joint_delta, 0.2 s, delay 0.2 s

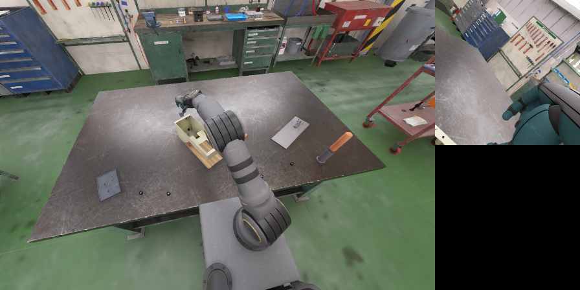R joints -25 44 -17 74 77 21 -75, 674 218 968, 28 18 -94, 82 46 33, 22, tips 13 15 104, 13 63 106, 5 36 62. Torso joints 530. Base. Camera 12 145 1493, 58 -12 -81, -20 -98 0

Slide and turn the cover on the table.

R487524494488546488461499t500500500i500501499m500500499 B500500500
